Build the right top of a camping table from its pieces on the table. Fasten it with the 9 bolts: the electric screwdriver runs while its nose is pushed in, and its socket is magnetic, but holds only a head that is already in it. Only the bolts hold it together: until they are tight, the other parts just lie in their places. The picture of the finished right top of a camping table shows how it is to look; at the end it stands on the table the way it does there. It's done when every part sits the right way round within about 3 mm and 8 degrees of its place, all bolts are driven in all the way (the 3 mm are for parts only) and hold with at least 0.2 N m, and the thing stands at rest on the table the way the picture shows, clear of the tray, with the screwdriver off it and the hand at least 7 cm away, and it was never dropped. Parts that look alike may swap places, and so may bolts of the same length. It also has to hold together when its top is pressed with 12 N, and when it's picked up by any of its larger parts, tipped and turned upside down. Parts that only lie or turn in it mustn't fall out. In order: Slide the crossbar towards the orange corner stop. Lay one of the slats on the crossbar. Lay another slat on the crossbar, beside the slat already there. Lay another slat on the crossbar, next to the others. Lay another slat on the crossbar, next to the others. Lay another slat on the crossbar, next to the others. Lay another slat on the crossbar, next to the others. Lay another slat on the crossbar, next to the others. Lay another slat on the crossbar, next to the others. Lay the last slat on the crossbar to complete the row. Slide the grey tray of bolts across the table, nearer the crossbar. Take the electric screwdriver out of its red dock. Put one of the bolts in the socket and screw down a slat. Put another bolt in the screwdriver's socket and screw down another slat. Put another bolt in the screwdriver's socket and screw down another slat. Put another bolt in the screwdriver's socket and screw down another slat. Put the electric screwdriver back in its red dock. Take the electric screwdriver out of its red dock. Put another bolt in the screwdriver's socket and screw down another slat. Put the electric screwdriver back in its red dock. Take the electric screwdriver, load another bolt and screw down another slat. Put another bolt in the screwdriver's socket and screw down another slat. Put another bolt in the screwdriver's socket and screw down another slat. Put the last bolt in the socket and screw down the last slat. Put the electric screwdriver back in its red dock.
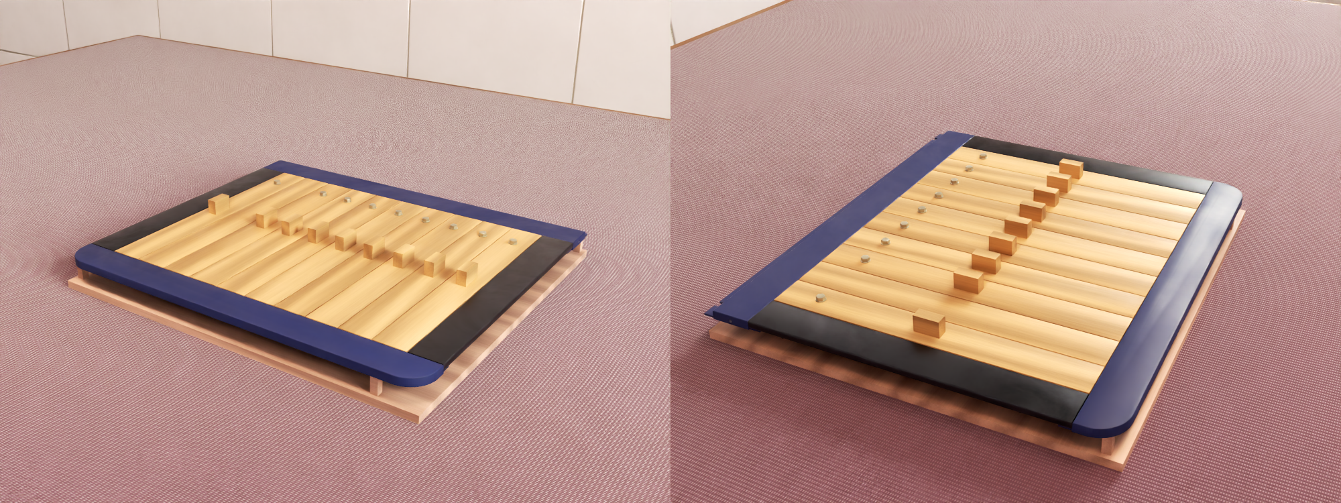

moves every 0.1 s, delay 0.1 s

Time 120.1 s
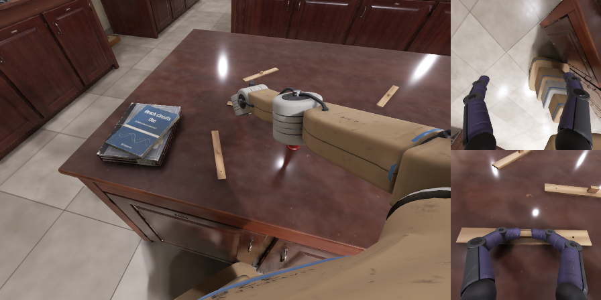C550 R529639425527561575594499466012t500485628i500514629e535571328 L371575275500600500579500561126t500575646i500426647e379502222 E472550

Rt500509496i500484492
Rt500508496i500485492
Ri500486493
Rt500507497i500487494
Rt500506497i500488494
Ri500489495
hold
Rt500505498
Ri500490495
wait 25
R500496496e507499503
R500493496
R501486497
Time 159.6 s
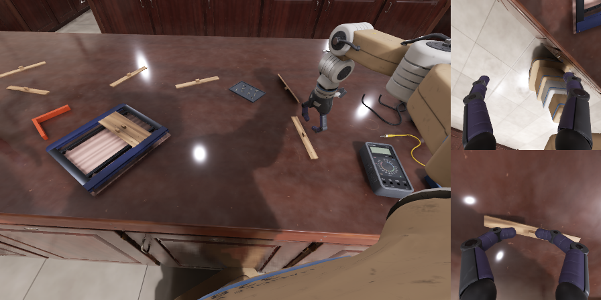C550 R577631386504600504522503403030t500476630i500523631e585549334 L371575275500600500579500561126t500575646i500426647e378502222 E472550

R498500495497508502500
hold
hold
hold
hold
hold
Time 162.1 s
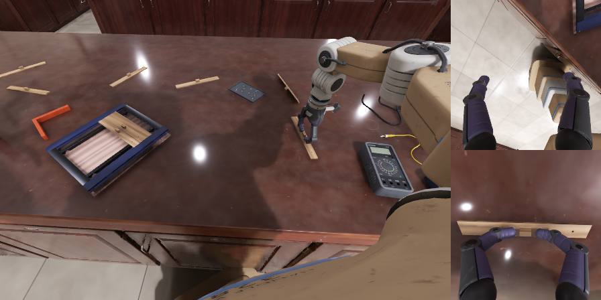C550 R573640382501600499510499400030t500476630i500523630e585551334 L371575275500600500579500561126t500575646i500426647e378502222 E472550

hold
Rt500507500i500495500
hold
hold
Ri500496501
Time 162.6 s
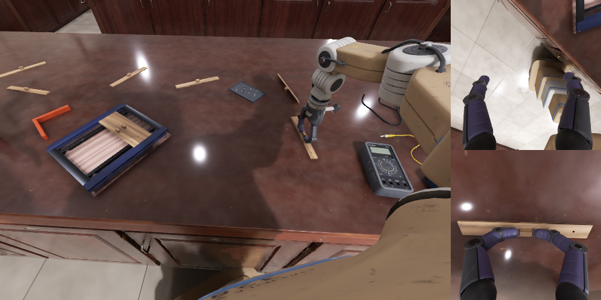C550 R573640382501600499510499401020t500483629i500519630e584551334 L371575275500600500579500561126t500575646i500426647e378502222 E472550

Ri500496501
Rt500502501i500496501
Rt500501499i500495498
Rt500507495i500486492
Rt500512492i500479486
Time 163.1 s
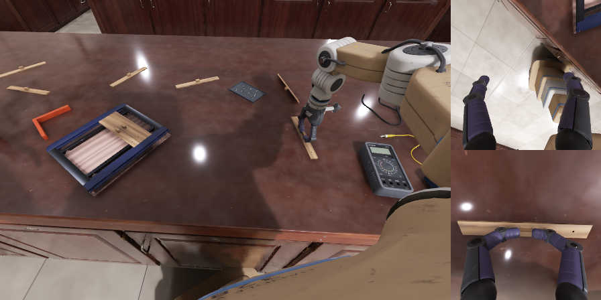C550 R573640382501600499510499401015t500484629i500515630e584551334 L371575275500600500579500561126t500575646i500426647e378502222 E472550

Ri500482488
Rt500512494i500481490
Rt500511495i500483491
Rt500510495i500484491
Rt500509495i500485492
Rt500508496i500486493
Rt500507496i500487493
Rt500507497i500488494
Rt500506497i500489495
Ri500490495
hold
hold
Rt500505497
hold
Ri500491496
hold
Rt500506497i500490495
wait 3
R500497498
R500495498
R500489498
R499483498e500487501
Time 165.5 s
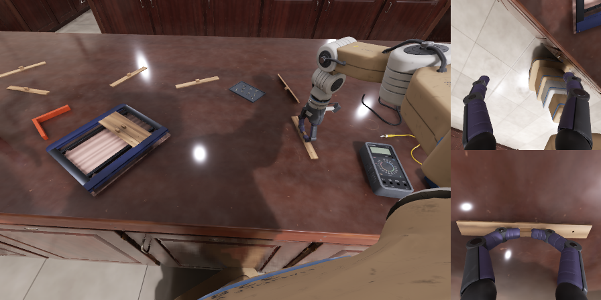C550 R573639382501600499510499401013t500485629i500514630e585551334 L371575275500600500579500561126t500575646i500426647e378502222 E472550

R500474498
R500466498e502476501
R500465498
R500469498e498479501
R500476498
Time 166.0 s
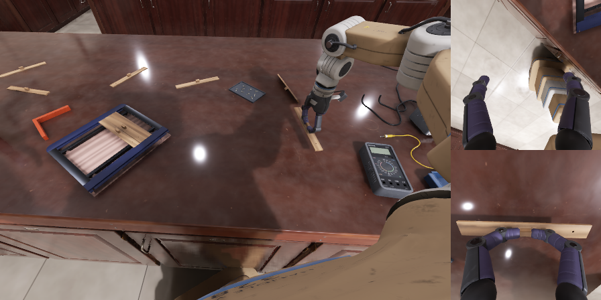C550 R573627382501600500510499401013t500485629i500514630e588542333 L371575275500600500579500561126t500575646i500426647e378502222 E472550

R499482498
R500490498
hold
hold
hold
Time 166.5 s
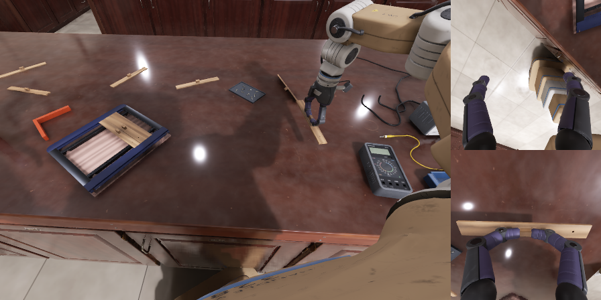C550 R573620382501600499510499401013t500485629i500514630e588537333 L371576275500600500579500561126t500575646i500426647e378502222 E472550

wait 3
B504506502
B511517507
B518530512
B524540515
B528547518
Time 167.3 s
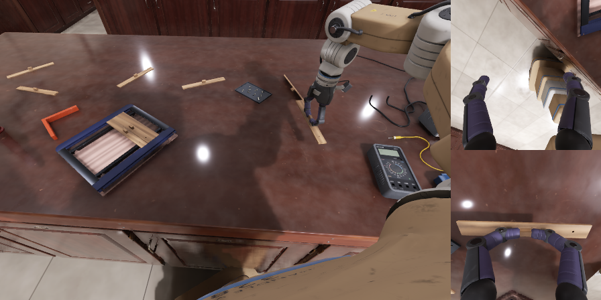C550 R571620382501600499510499401013t500485629i500514630e585537333 L370576275500600500579500561126t500575646i500426647e376502222 E472550

B530550519
B530550519
B528546518
B523538515
B515524510
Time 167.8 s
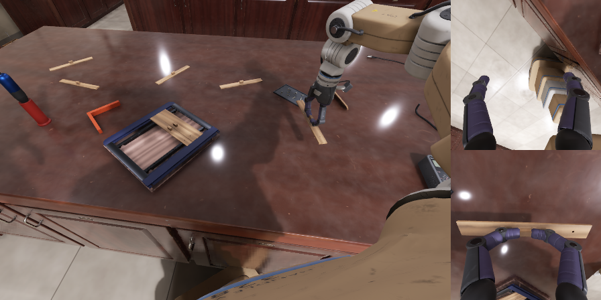C550 R573620382501600499510499401013t500485629i500514630e587538333 L371576275500600500579500561126t500575646i500426647e377502221 E472550

B508513505
B506509503
B512516506
B521527511
B528537515
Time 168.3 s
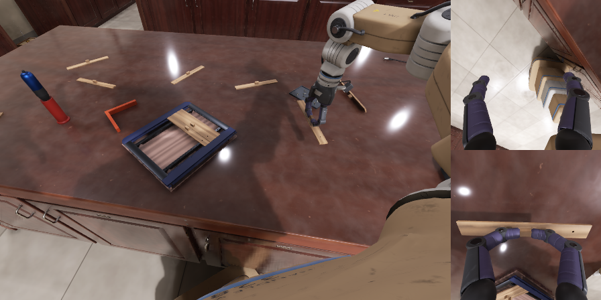C550 R572620382500600499510499400013t500485629i500514630e586538333 L370575275499600500579501561126t500575646i500426647e376502222 E472550

B533544518
B535547519
B535547520
B531542518
B526535515
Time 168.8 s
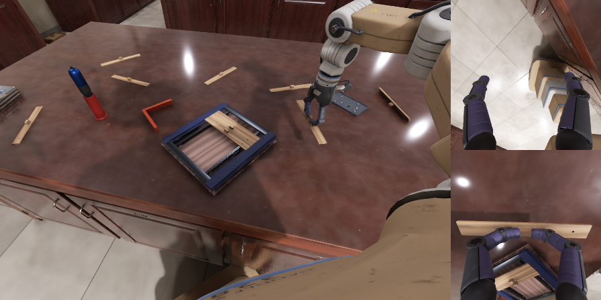C550 R573620382501600499510499401013t500485629i500514630e585538334 L371576275500600500579500561126t500575646i500426647e376502221 E472550

B518523509
B509511505
hold
hold
hold
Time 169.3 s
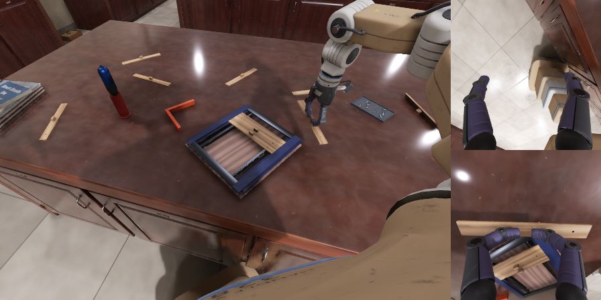C550 R573620382501600499510499401013t500485629i500514630e589537332 L372576275500600500579500561126t500575646i500426647e379502221 E472550

hold
hold
hold
hold
hold
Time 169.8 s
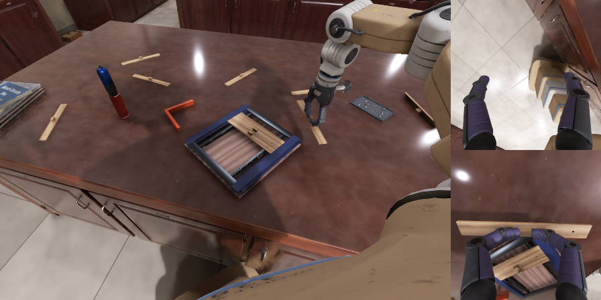C550 R573620382501600499510499401013t500485629i500514630e588538333 L371576275500600500579500561126t500575646i500426647e378502222 E472550

hold
hold
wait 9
R499498498
R495498498500498500500
R489498497500497500500
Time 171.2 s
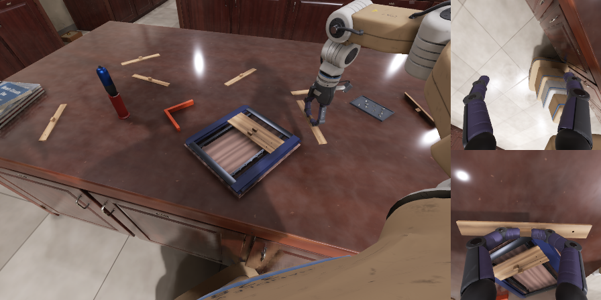C550 R572620382501600499511499401013t500485629i500514630e587537333 L371576275500600500579500561126t500575646i500426647e378502222 E472550

R481499495500494500500e489494504
R472500493500491500500 Le501501503
R463500492500488500500e480493506
R458502491499486499500 Le502504503
R453498492499485500500e469493508
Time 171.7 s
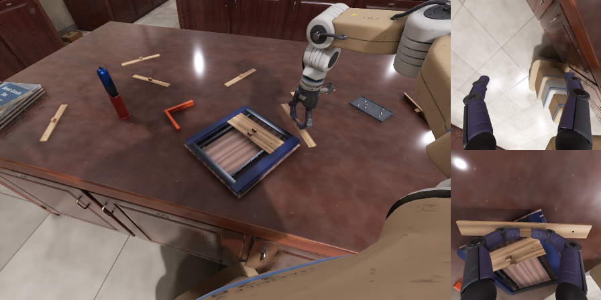C550 R559622380502600499526499403013t500485629i500514630e583538335 L371578275500600500579500561126t500575646i500426647e378504222 E472550

R454502489499485500500
R451499491499484500500e463493506
R453501491499485500500
R452501492499485500500
R455502492499486501500
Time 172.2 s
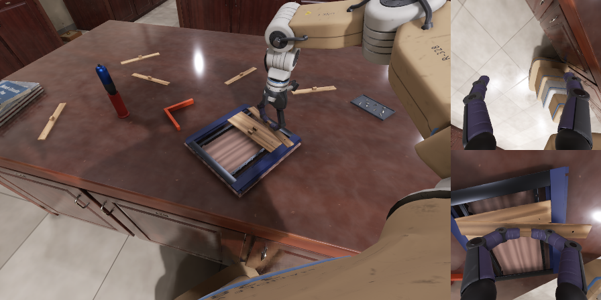C550 R534620376503600498551496414013t500485629i500514630e567532337 L371575275500600500579500561126t500575646i500426647e379502222 E472550

R461507492499487501500
R470511494500490500500
R480515495500493500500
R488517497500496501500
R496516498
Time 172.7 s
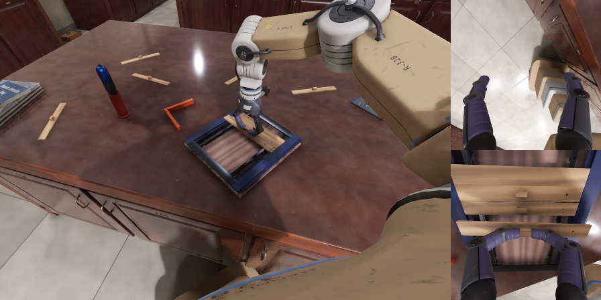C550 R518626373503600497566495425013t500485629i500514630e550536337 L371575275500600500579500561126t500575646i500426647e379502222 E472550

R500512498501499500500
R501507498
R501504499
hold
hold
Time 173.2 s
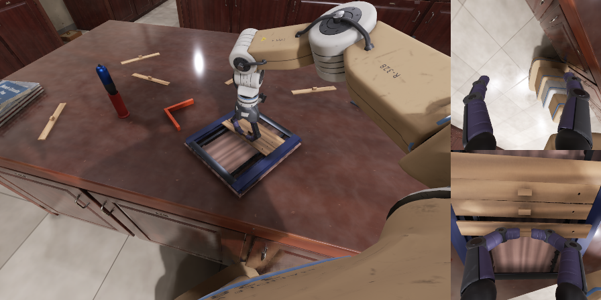C550 R517632373503600497567496426013t500485629i500514630e548540337 L371575275500600500579500561126t500575646i500426647e379502222 E472550

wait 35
R501499498
R501500498
R501502499
R501502500
R500501500499500500500
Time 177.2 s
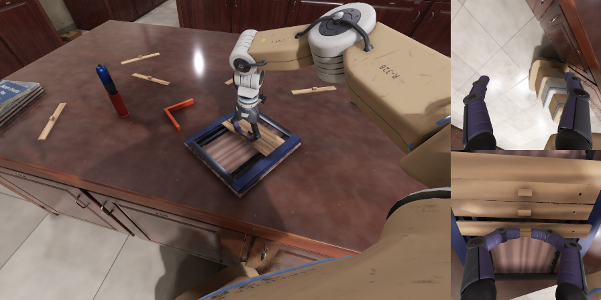C550 R517632374503600497567496426013t500485629i500514630e548541337 L371575275500600500579500561126t500575646i500426647e379502222 E472550

R500500500
R500500500501500500500
hold
R501500499502500501500
R501500499502500502500
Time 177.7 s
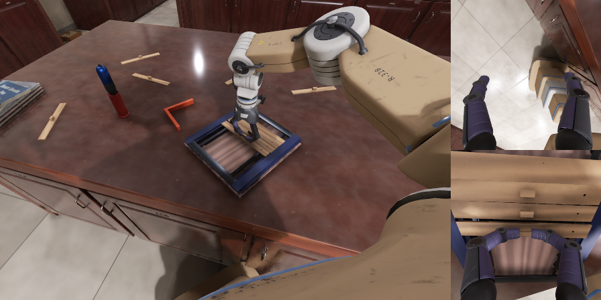C550 R516633374503600497567496426013t500485629i500514630e547541337 L371575275500600500579500561126t500575646i500426647e379502222 E472550

R502500499
R503500500
hold
R502499499
Rt500505498
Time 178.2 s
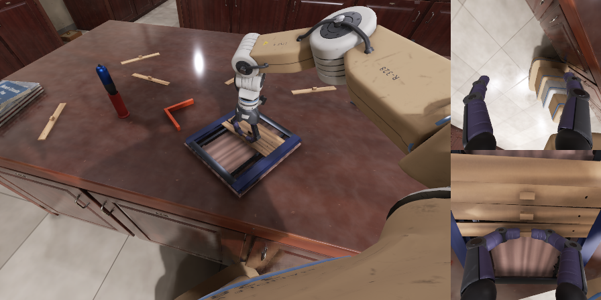C550 R517634375502600499567498426013t500485629i500514630e549541338 L371575275500600500579500561126t500575646i500426647e379502222 E472550

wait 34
R501499499500501500500
hold
R502499499500501500500
hold
hold
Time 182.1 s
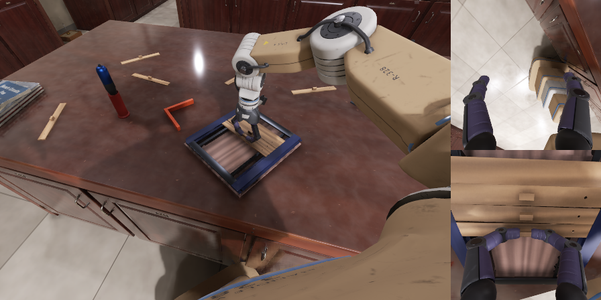C550 R517634375502600499566498425013t500485629i500514630e549541338 L371575275500600500579500561126t500575646i500426647e379502222 E472550

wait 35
Rt500503499i500495498
Rt500500501i500499500
Rt500498500i500502500
R501499499t500496500i500504500
Rt500492500i500508500
Rt500492501i500509500
Rt500493501i500506500
Rt500495501
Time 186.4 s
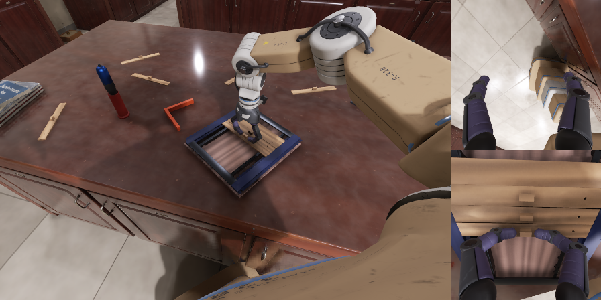C550 R517634375502600499566498425029t500477629i500522630e549541338 L371575275500600500579500561126t500575646i500426647e379502222 E472550

Ri500500501
hold
R501498498t500499501
R501496498t500500501i500499500
R501489498t500501501
R501480499t500503500
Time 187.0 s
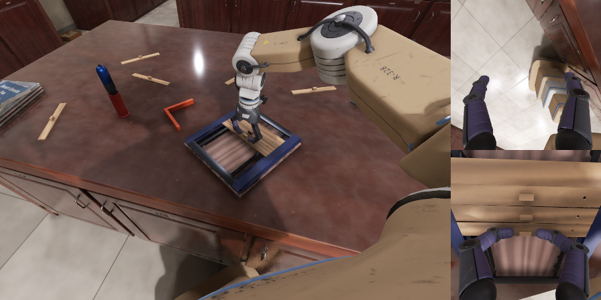C550 R517633375502600499566498425034t500473630i500523631e550540338 L371575275500600500579500561126t500575646i500426647e379502222 E472550

R501477498
R501480498
R502485498
Rt500501500
hold
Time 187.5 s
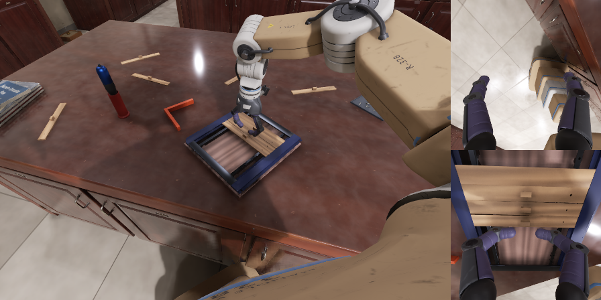C550 R517624375502600499566498425031t500476630i500523631e551535338 L371575275500600500579500561126t500575646i500426647e379502222 E472550

hold
hold
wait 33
B497498505
B490491518
B480482535
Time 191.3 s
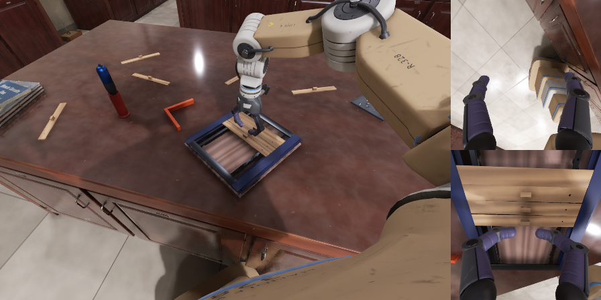C550 R518624375502600499566498425030t500476630i500523631e552535337 L371575275500600500579500561126t500575646i500426647e379502221 E472550

B472473552
B467468561
B465467564
B467470559
B475477546
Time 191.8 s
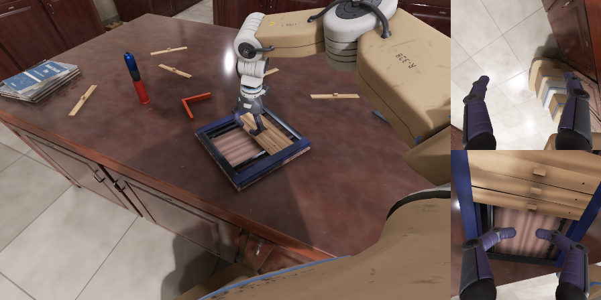C550 R517624375502600499566498425030t500476630i500523631e551535338 L371574275500600500579500561126t500575646i500426647e380502219 E472550

B484485530
B491492515
B488494516
B479490531
B468484548
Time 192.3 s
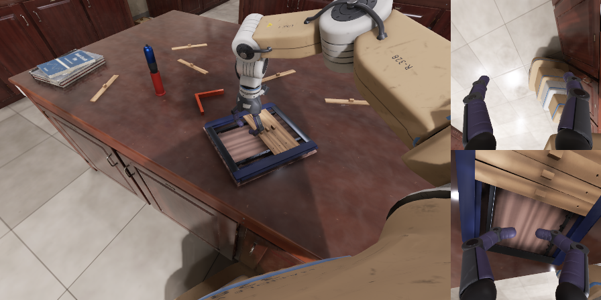C550 R518625374502600498566497425030t500476630i500523631e552535336 L371575274501600499579500561126t500575646i500426647e381501217 E472550

B461480557
B458478562
B460479559
B467483550
B477488535
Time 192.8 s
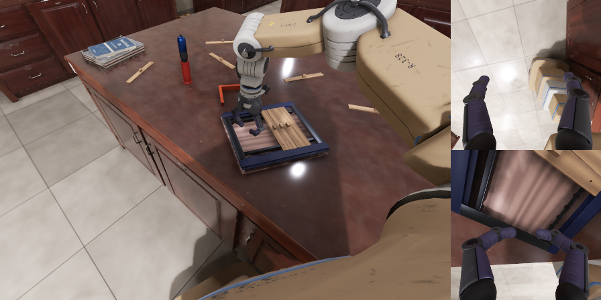C550 R517624375502600499566498425030t500476630i500523631e551535338 L371574275500600500579500561126t500575646i500426647e378502222 E472550

B489495516
hold
hold
hold
hold
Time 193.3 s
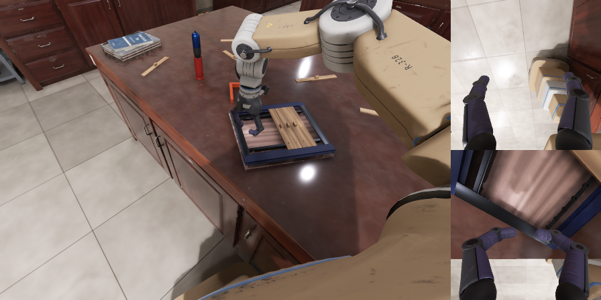C550 R517624375502600499566498425030t500476630i500523631e551535337 L371575275500600500579500561126t500575646i500426647e379502222 E472550

hold
hold
hold
hold
hold
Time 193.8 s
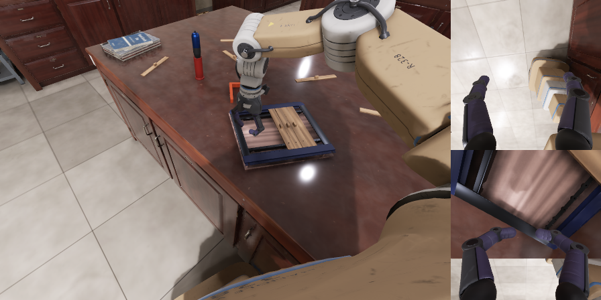C550 R517624375502600499566498425030t500476630i500523631e551535338 L371575275500600500579500561126t500575646i500426647e379502222 E472550

hold
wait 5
R502498499
R506497499501499499500
R513496500502499499500
R522495502504498498500
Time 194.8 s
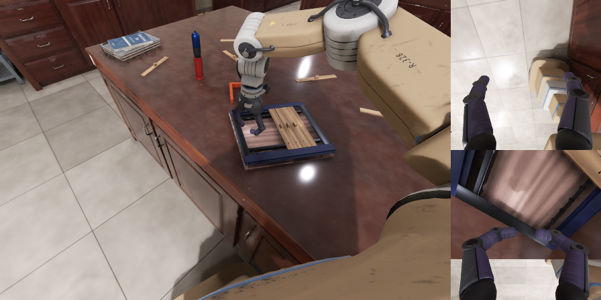C550 R519624375503600500567498425030t500476630i500523631e552535338 L371575275500600500579500561126t500575646i500426647e379502222 E472550

R530492504505498497500
R539490506507497495500
R545490507508496495500
R548489507508496494500
R549488507508496494500
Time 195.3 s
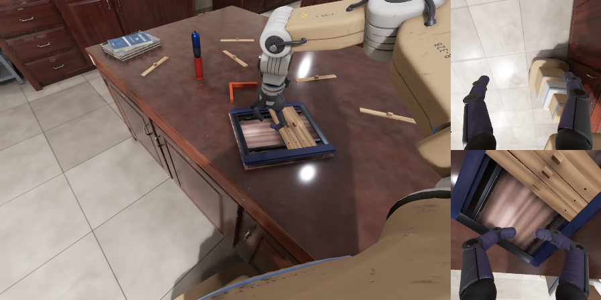C550 R540619379510599513571502430030t500476630i500523631e570530337 L371575275500600500579500561126t500575646i500426647e379502222 E472550

R547488507508496494500
R546489507508496494500
R547489507508496494500
R547489507508495494500
R547489508509495494500
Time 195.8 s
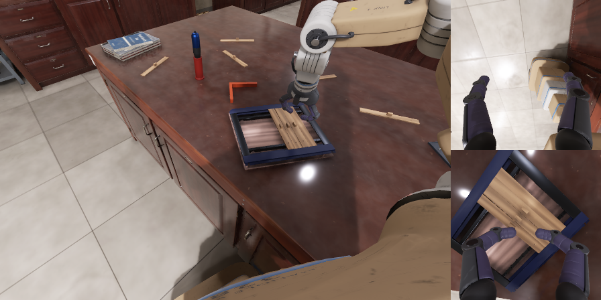C550 R564614383518594528577504436030t500476630i500523631e589527331 L371575275500600500579500561126t500575646i500426647e379502222 E472550

R548489508509496494500
R548489507509496494500
R548489507508496494500
R547489507508496494500e532516479
R548488508509496494500
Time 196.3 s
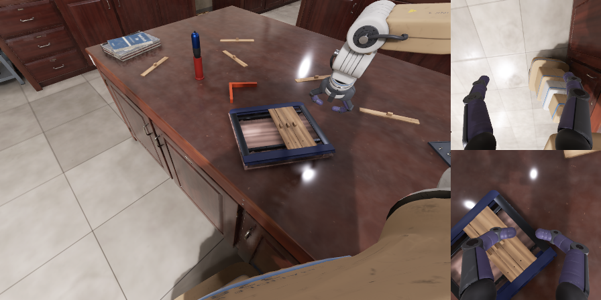C550 R590609388524587543582505443030t500476630i500523631e607532320 L371575275500600500579500561126t500575646i500426647e378502222 E472550

R549489507509496494500
R548489507509496494500
R548489507510496494500
R548488507510496494500
R549488507509496493500
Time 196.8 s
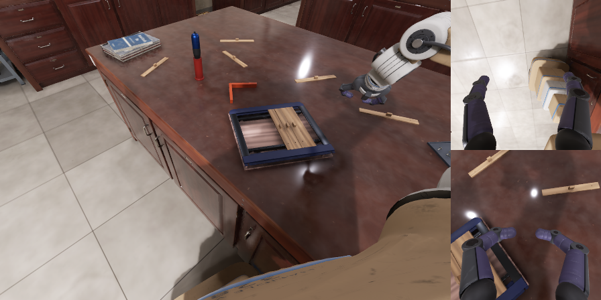C550 R612605392529577557586505449030t500476630i500523631e619540309 L371575275500600500579500561126t500575646i500426647e378502222 E472550

R549488507509496493500
R546488507509495494500
R544489507509495495500e509516479
R545489507509496494500
R547489508509496494500e505503487
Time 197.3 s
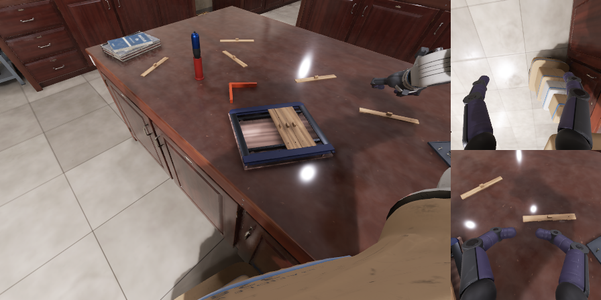C550 R637599396531565569590503457030t500477630i500523631e626548295 L371575275500600500579500561126t500575646i500426647e378501222 E472550

R547488508510496494500e504493492
R543489507509496494500
R537491505508496495500e500491502
R527491505506497497500
R518494502504497497500
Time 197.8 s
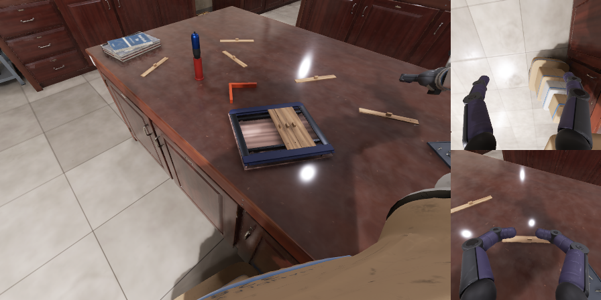C550 R660596400532552579593500463030t500477630i500523631e628548291 L371576275500600500579500561126t500575646i500426647e378503222 E472550

R509496501503498498500
R504497500
hold
hold
hold
hold
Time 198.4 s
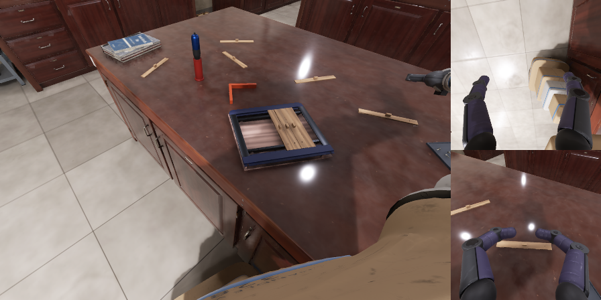C550 R664595401531549581594499465030t500477630i500523631e627547293 L371576275500600500579500561126t500575646i500426647e378502222 E472550

hold
R500500499 L500502499
R500506499 L500508499e499511503
R499513498e498502506 L499515498e499519503
R499520498e498506506 L499522498e499525502
R497525499e497511508 L500525498e499527502
R498529500500500500500e497521507 L500529499e499530503
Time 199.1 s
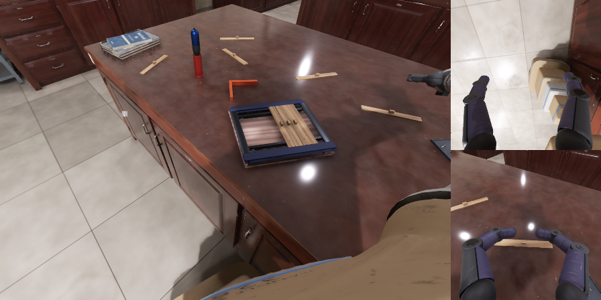C550 R664596401531549581594499465030t500477630i500523631e627543294 L371577275500600500579500561126t500575646i500426647e377505222 E472550

R500531499e497526506 L500532499e500534503
R500534498e497528505 L500535499e500537502
R500534498e497528506 L500536498e502539501
R500532498e496527506 L499534498e504538501
R500529498e496524506 L499530498e506536500
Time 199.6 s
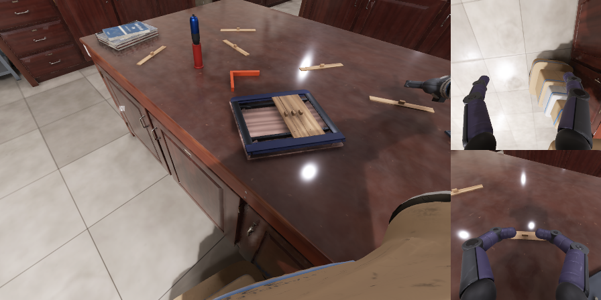C550 R665601399531549581594499465030t500477630i500523631e627543294 L372582273500600499579500561126t500575646i500426647e375507221 E472550

R500526498e495521507 L500526498e507533500
R499521499 L501522498e509528500
R499515499e494511507 L500516499e510522500
R500506499 L500508498e510515500
Re494497507 Le509509500
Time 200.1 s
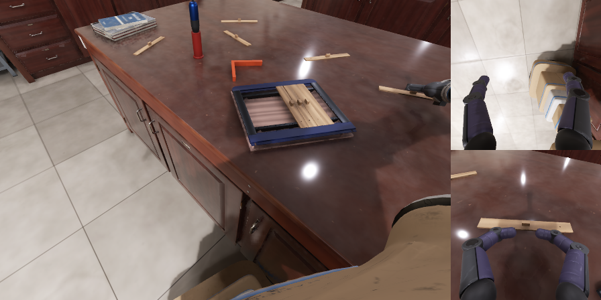C550 R666601397532549581593499464030t500477630i500523631e627540294 L373582271500600500579500561126t500575646i500426647e374508219 E472550

hold
hold
hold
hold
hold
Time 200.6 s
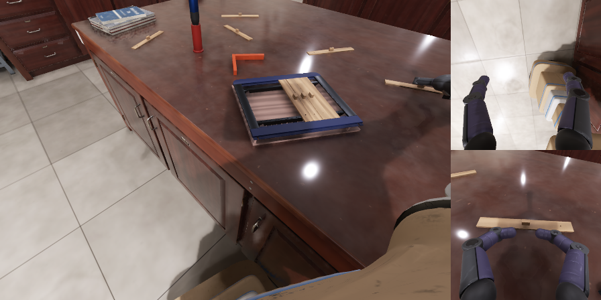C550 R667596396531549581594499465030t500477630i500523631e626533295 L373577270500600500579500561126t500575646i500426647e377504217 E472550

hold
hold
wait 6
R500499501
R502500504
R504501510501501500500
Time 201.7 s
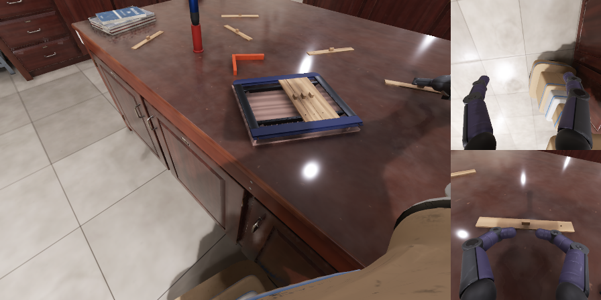C550 R667596397531549581594499465030t500477630i500523631e626534295 L373577270500600500579500561126t500575646i500426647e377504217 E472550

R506502516
R505505518501502500500
R504506516
R503507511
R502508505500501500500
